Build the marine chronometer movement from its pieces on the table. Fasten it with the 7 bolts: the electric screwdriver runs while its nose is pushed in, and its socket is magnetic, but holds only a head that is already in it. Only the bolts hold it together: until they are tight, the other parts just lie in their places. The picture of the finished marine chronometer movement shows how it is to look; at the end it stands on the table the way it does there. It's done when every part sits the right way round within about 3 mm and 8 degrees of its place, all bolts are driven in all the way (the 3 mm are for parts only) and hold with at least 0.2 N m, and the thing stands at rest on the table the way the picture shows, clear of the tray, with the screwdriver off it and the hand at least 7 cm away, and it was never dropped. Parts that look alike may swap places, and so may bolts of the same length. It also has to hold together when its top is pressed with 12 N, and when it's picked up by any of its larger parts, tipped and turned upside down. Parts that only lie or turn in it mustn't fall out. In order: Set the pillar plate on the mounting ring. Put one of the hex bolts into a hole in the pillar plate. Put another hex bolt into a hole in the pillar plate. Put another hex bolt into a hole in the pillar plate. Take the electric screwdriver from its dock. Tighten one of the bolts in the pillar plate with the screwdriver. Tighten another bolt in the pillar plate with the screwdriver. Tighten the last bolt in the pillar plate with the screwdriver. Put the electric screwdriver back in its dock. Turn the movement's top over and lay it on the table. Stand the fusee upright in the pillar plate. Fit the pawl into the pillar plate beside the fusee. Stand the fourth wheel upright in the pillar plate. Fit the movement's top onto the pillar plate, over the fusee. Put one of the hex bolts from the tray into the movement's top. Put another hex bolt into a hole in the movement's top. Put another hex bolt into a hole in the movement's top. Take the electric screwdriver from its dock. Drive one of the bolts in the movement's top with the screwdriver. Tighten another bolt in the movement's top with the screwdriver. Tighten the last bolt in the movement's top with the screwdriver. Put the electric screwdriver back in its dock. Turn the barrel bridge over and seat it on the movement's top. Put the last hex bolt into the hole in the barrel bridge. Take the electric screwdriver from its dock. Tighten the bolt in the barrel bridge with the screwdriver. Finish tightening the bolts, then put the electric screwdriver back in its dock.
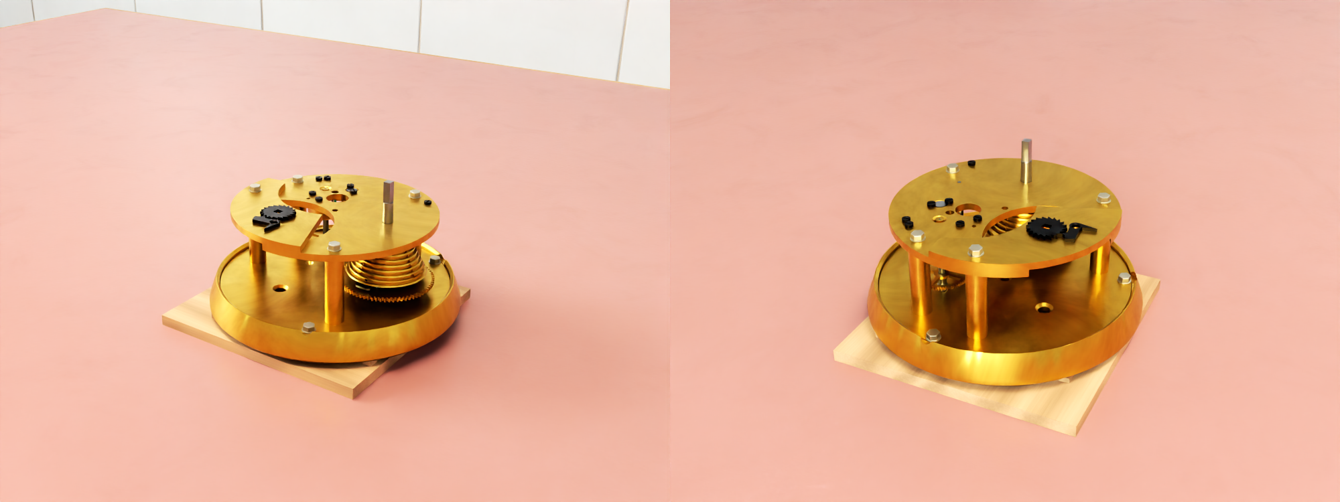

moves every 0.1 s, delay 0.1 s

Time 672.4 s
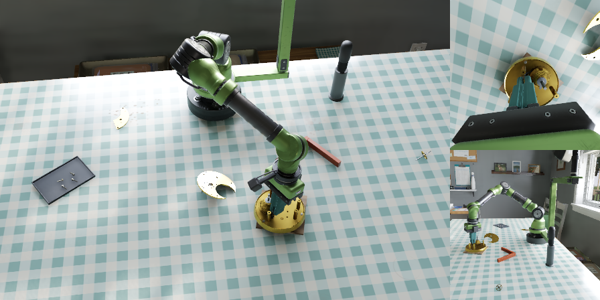C550 R532792446491599493437500577003e479706493

R500500500500500500506
R500501500500500500497
hold
R499501501
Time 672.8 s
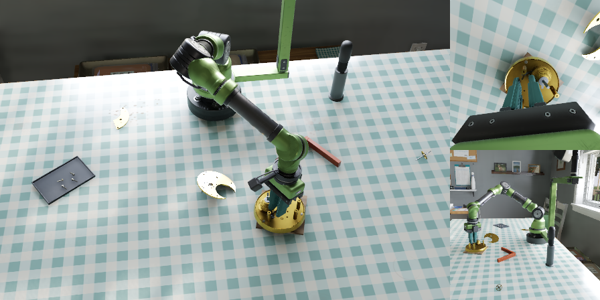C550 R532792445491599492437501577018e479706493

R499501501500500501509
hold
R500500501501500500497
R500498501
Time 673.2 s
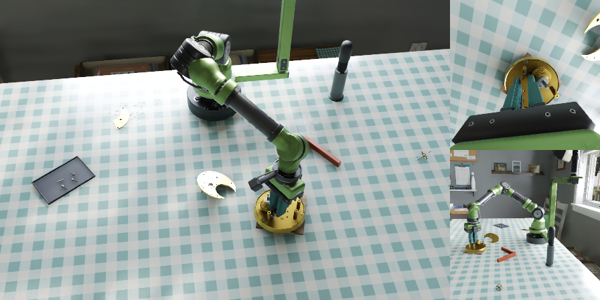C550 R532792446490599492436500577016e479706493

R500494501
R501490500499500500509
R501488500500500500497
R501487501
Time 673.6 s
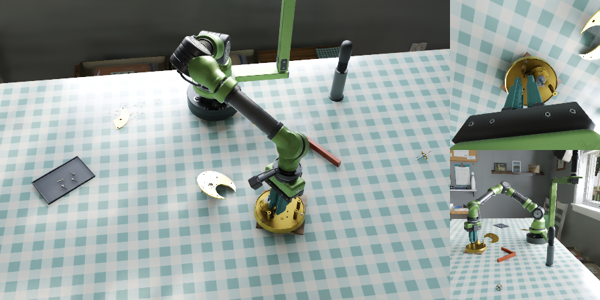C550 R532790446491599492437500577013e479705493

R501488501
R501491501499500500497
R501495501
R501498500500500500504
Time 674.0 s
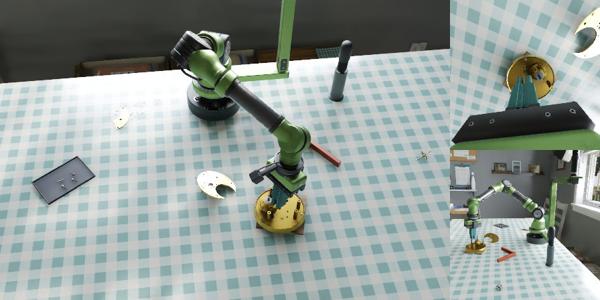C550 R533785446491599492437500577005e479702495

hold
R500500500
hold
hold
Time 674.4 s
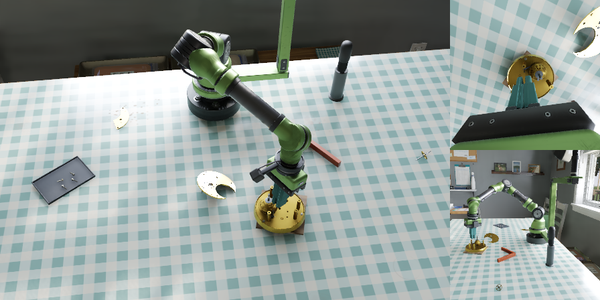C550 R533784446491599492436500577005e480702495

hold
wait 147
R500500500500501499500
R500500500501502498500
R499500499502504497500e494505498
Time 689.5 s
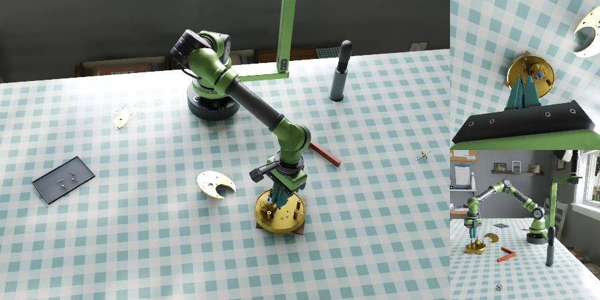C550 R533784446492599493437501578007e479702495

R498499498502506496500
R498499498502507495500
R499500499502507495500
R499500499502507496500
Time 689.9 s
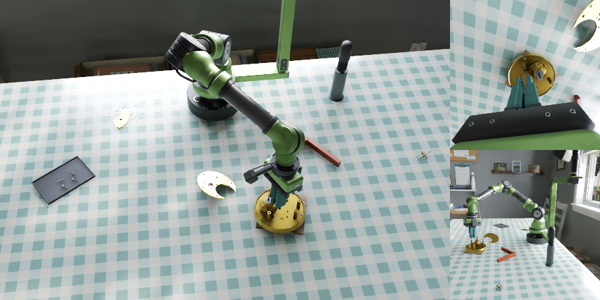C550 R533784446498600496445502583007e476704495

R499499499502505497500
R499499499501503498500
hold
hold
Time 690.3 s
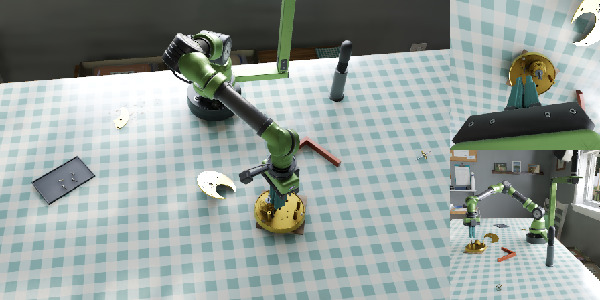C550 R532784445501600498450502587007e474705495

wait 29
R500501500
R500503500
R500505500
R500507500
R500509500
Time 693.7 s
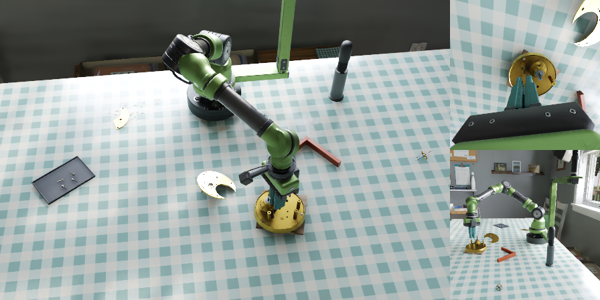C550 R532785445501600498450502587007e474705494

R501511500
R501510500
R500508500
R500506500
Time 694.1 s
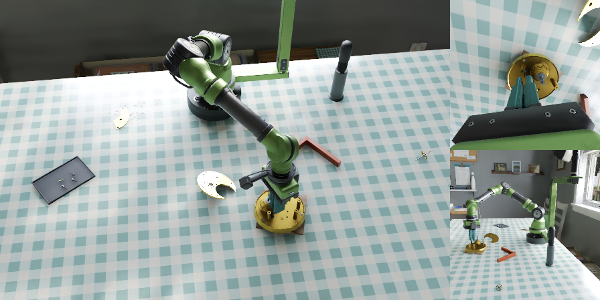C550 R532789445501600498450502587007e474707493

R500505500
R500503500
hold
hold
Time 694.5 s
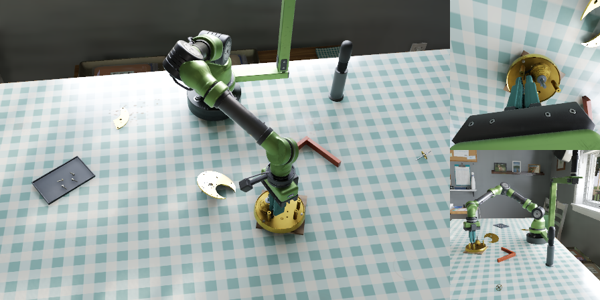C550 R532791445501600498450502587007e474708492

R500500499500499500492
hold
R500500500
hold
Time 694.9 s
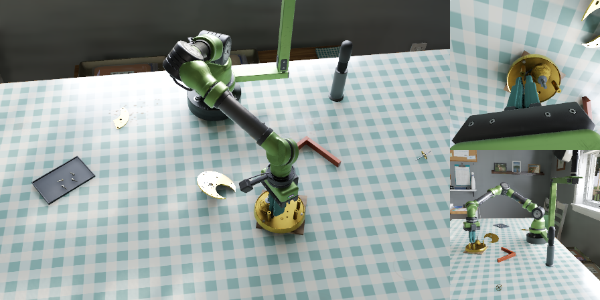C550 R532791445501600498450502586003e475708492

hold
hold
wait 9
R500500500
R500501500500498500500
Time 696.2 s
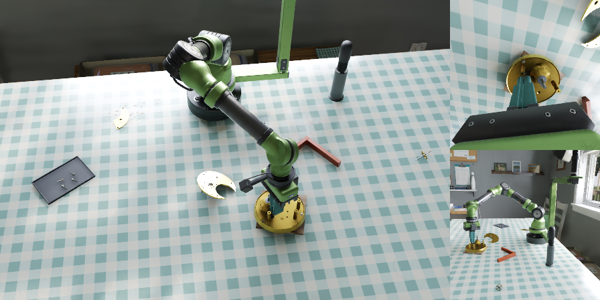C550 R532791445501600499450502586002e475708492

R500501500501497500500
R500501500501496501500
R499501500500496501500
R499501500500496501500e498503499
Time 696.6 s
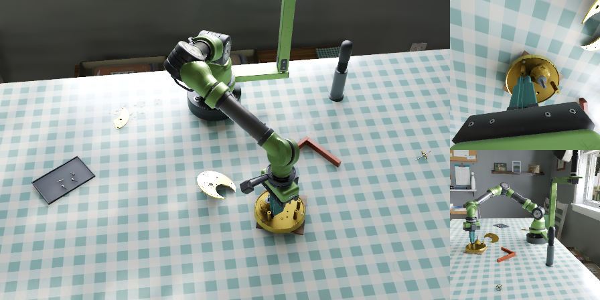C550 R532791445500600499445500583002e475708492

R499501500500497500500
R500501500
hold
hold
hold
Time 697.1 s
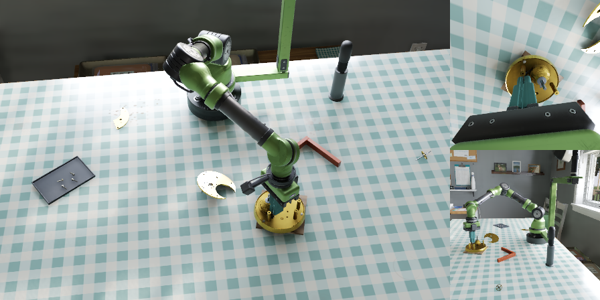C550 R532791445500600500443500582002e475709492

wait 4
R500501500500500500509
hold
R500501500500500500514
R500501500500500500507
hold
R500500500500500500497
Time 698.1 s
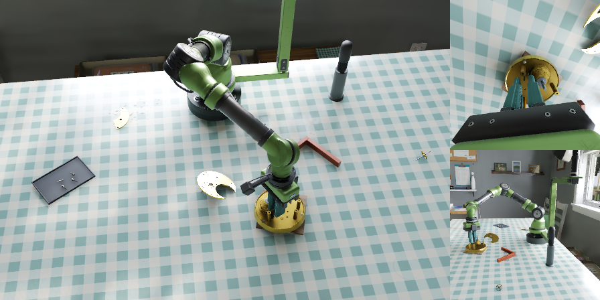C550 R532792445500600500443500582015e475709492

R500500500500500500497
hold
R500499500
R500498500500500500497
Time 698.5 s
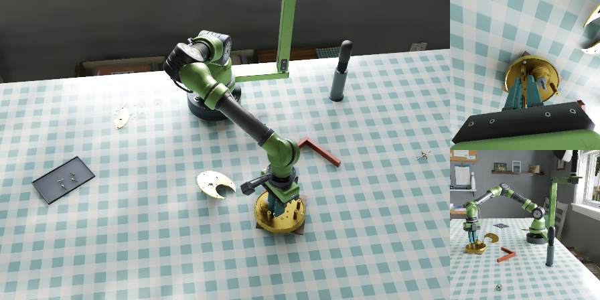C550 R532792445500600500443500582013e475709492

R500495500
R500490500500500500506
R500487500
R500487500
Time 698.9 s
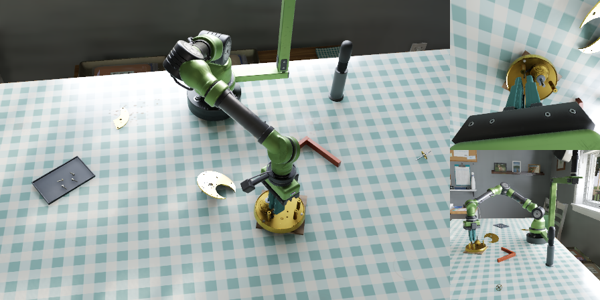C550 R532788445500600500443500582010e475707493

R500488500
R500490501
R500494501
hold
